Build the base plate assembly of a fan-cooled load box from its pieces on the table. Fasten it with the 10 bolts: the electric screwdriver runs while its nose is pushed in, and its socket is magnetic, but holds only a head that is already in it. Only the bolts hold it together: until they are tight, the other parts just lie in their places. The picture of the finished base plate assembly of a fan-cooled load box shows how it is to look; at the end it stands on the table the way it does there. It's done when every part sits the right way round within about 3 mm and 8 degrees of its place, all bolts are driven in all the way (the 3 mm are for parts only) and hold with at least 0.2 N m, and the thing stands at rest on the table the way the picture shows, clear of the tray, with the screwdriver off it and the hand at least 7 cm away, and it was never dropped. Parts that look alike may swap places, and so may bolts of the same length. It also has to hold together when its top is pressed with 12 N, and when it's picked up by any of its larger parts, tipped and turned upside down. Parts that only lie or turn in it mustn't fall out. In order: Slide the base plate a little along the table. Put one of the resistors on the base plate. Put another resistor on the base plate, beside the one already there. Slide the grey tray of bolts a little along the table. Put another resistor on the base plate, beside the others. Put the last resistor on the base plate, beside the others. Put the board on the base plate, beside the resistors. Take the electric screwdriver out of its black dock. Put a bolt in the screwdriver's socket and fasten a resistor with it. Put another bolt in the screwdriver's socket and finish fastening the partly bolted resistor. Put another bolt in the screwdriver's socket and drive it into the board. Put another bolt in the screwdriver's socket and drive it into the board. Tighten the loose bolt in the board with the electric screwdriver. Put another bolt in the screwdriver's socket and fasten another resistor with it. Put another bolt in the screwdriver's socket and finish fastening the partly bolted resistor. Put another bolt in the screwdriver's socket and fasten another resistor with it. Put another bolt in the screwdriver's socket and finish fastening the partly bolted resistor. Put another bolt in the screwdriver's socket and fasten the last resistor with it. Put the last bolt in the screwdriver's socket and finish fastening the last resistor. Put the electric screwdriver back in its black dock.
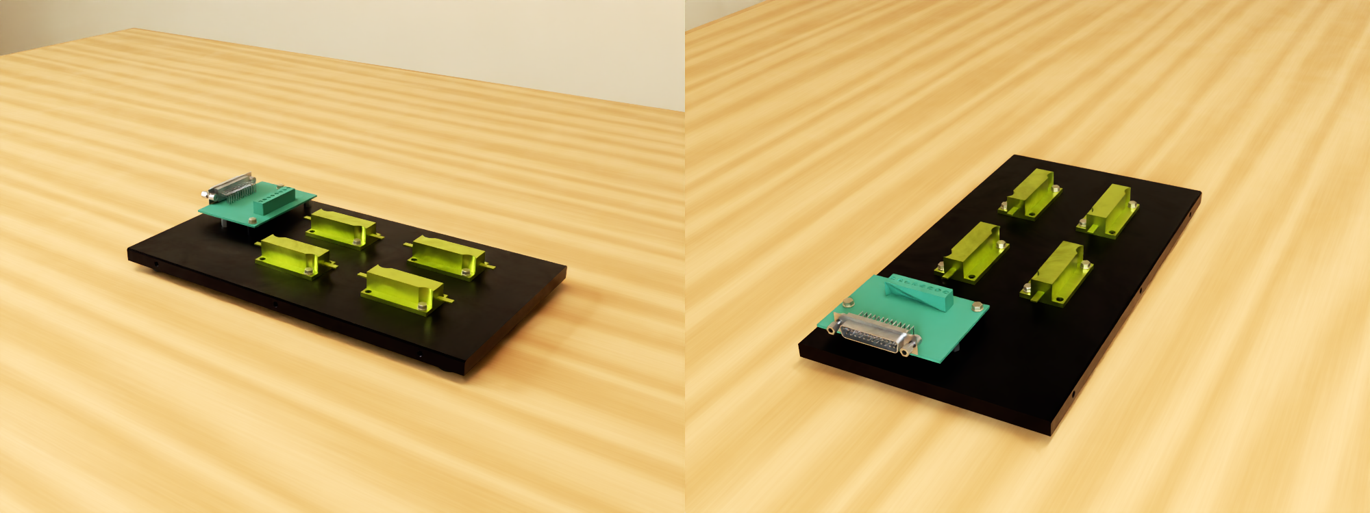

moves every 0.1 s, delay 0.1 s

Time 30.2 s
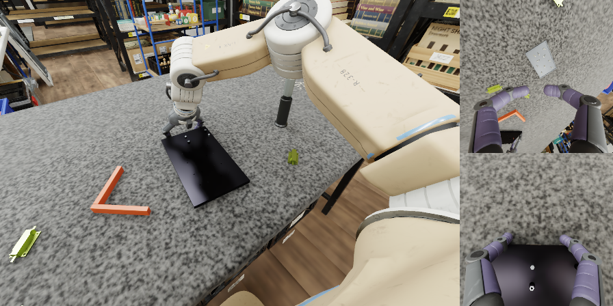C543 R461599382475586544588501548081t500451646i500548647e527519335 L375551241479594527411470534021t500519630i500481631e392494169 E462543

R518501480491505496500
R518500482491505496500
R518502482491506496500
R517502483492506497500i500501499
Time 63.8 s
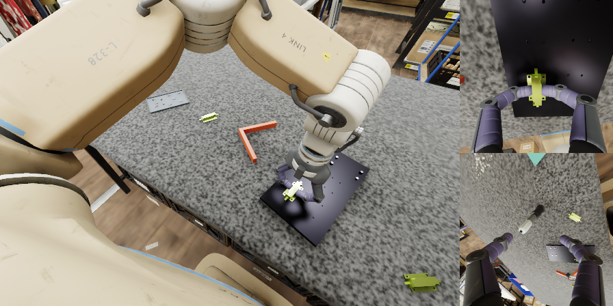C551 R625537255519594529414530459080t500451646i500548646e607485184 L539611308499600499570500428008t500514629i500488630e491513315 E533551

L498502500t500496499
L499499500
hold
L498499500
hold
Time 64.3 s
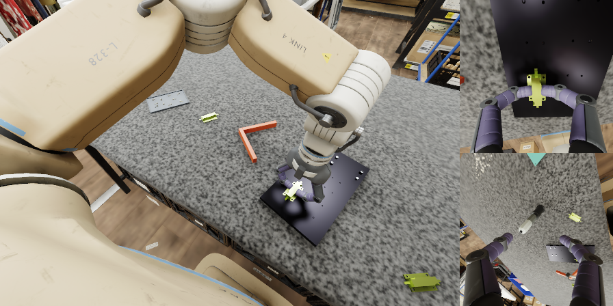C551 R625537255519594529414530459080t500451646i500548646e607485184 L539611308499600499570500428008t500513630i500488630e491514315 E533551

hold
hold
hold
hold
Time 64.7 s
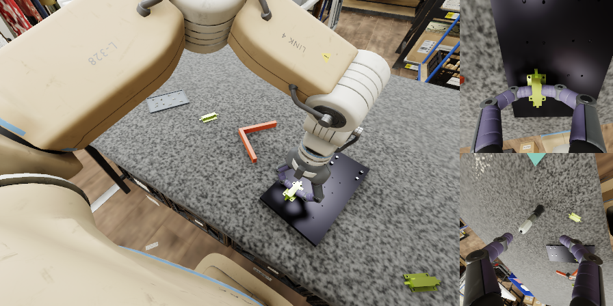C551 R625537255519594529414530459080t500451646i500548646e607485184 L539611308499600499570500428008t500513630i500488630e491514315 E533551

hold
hold
hold
hold
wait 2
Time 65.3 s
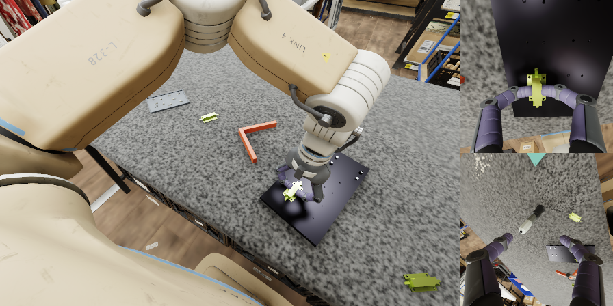C551 R625537255519594529414530459080t500451646i500548646e607485184 L539611308499600499570500428008t500513630i500488630e491513315 E533551

hold
hold
hold
hold
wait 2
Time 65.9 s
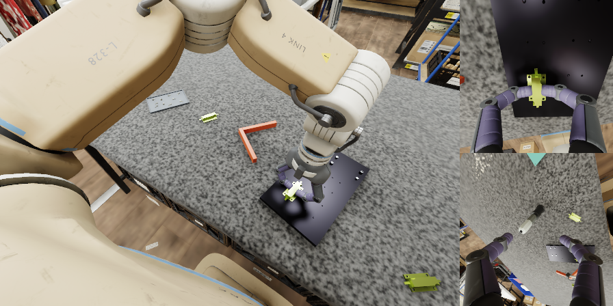C551 R625537255519594529414530459080t500451646i500548646e607485184 L539611308499600499570500428008t500513630i500488630e491514315 E533551

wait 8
Li500505498
Lt500498499i500502499
Lt500501500i500499500
Lt500503500i500497500
Lt500505500i500495500
hold
L499499499i500497500
Lt500502501
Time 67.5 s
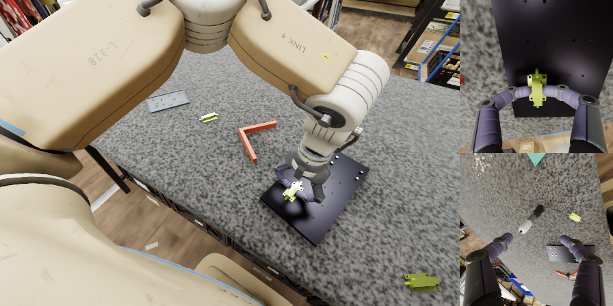C551 R625537255519594529414530459080t500451646i500548646e607485184 L538611308499600499570500428016t500517629i500485630e491514315 E533551

Lt500502501
L499497499t500502501
L499493500t500502501
L499488500
L499483500t500499500i500499501
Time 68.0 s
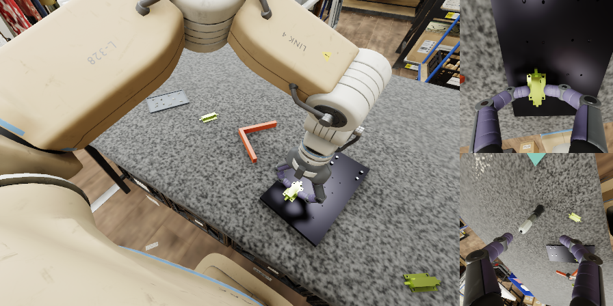C551 R625537255519594529414530459080t500451646i500548646e607485184 L539610308499600499570500428020t500520630i500483630e491513315 E533551

L499483500
L499488499
L499493499i500499500
hold
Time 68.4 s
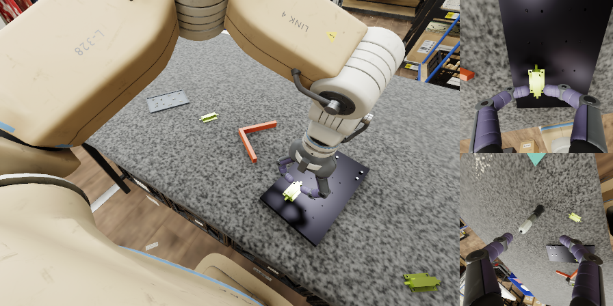C551 R625537255519594529414530459080t500451646i500548646e607485184 L539604308499600500570500428019t500519630i500483631e490509314 E533551

hold
hold
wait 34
L498497500
L498494500
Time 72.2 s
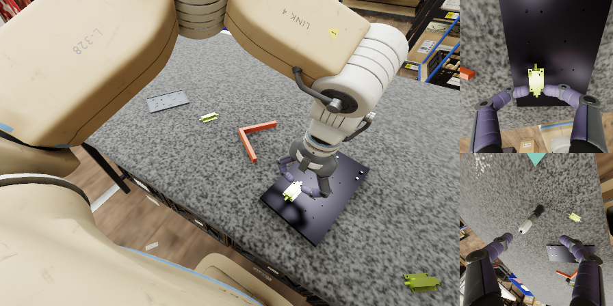C551 R625537255519594529414530459080t500451646i500548646e607485184 L539604308499600499570500428020t500519630i500482630e490509314 E533551

L496491503500497500500
L493489507499492499500i500501500
L487488514498485498500
L482489521497478498500t500499500
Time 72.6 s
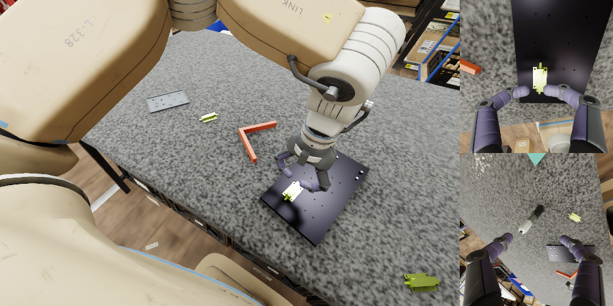C551 R625537255519594529414530459080t500451646i500548646e607485184 L537600310500600498575499434020t500519630i500482630e487507315 E533551

L477493528496470497500
L472497533495464497500
L469499537495461497500
L468500537495459496500
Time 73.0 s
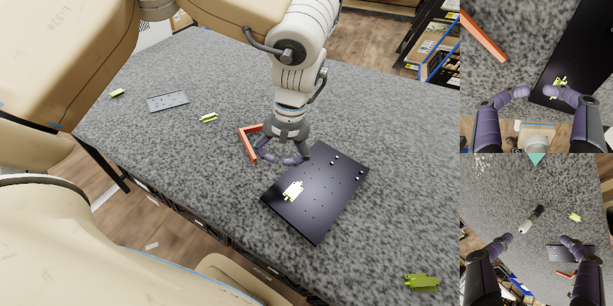C551 R625537255518594529414530459080t500451646i500548646e607485184 L527598322506600493597492475018t500518630i500483630e474508327 E533551

L468499537495458496500
L468499537495458496500
L468499538495458497500
L468500538495459496500e460509508
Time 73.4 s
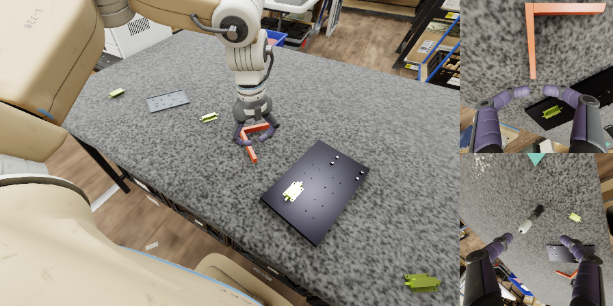C551 R625537255518594529414530459080t500451646i500548646e607485183 L515598338517598492592487537018t500518630i500483630e453513336 E533551

L468501538495458496500
L469502537495459496500
L469502538495458496500
L470500539495458496500
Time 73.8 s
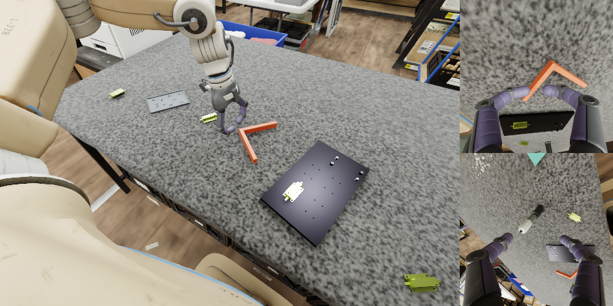C551 R625538255519594529414530459080t500451646i500548646e608485183 L502600355526597497553488584018t500518630i500483630e436518339 E533551

L470499538495458496500
L470499536495458497500
L472501532496462497500
L475504529496467497500
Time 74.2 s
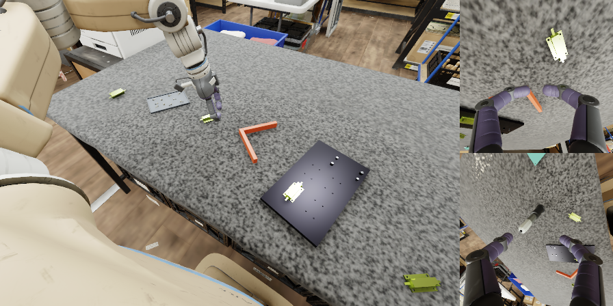C551 R625537255519594529414530459080t500451646i500548646e608485183 L490600371530595507494495600018t500518630i500483630e425523339 E533551

L481506522497475498500
L486507515499481499500
L492506509500488499500
L497505504500495499500
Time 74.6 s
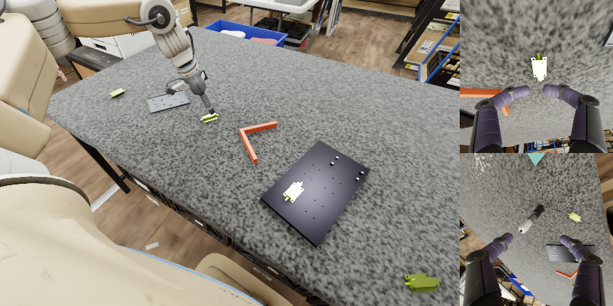C551 R625537255519594529414530459080t500451646i500548646e608485183 L483603380529595513460499592018t500518630i500483630e420527338 E533551

L499504501
hold
hold
hold
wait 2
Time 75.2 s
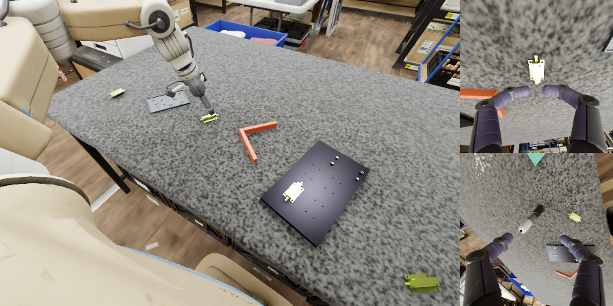C551 R625537255519594529414530459080t500451646i500548646e608485183 L483605381529595514458500591018t500518630i500483630e420528338 E533551

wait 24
L499501499
L499505499500499500500
L500510500
L500513500e505504502
Re500501503 L500514500
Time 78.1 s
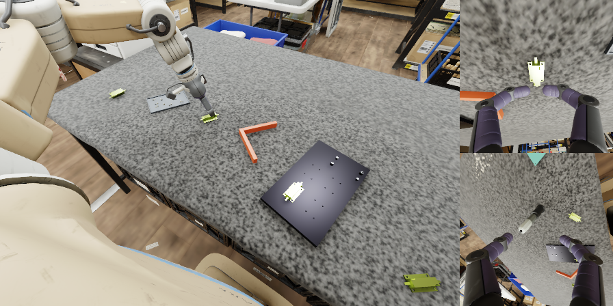C551 R625537255519594529414530459080t500451646i500548646e608485183 L483607382529595514457500590018t500518630i500483630e420529339 E533551

L499513499e503506501
L499511499
L500503500
L499502499
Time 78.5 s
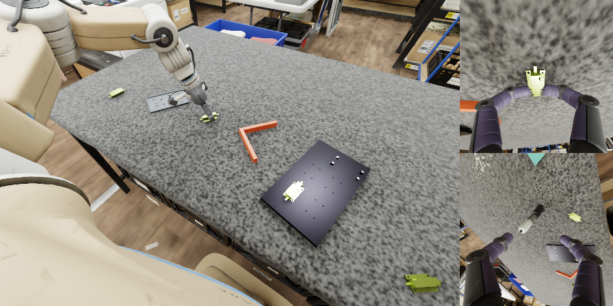C551 R625537255519594529414530459080t500451646i500548646e607485183 L483613382529595514457500590018t500518630i500483630e421530339 E533551

hold
hold
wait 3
L499499499
L499501499
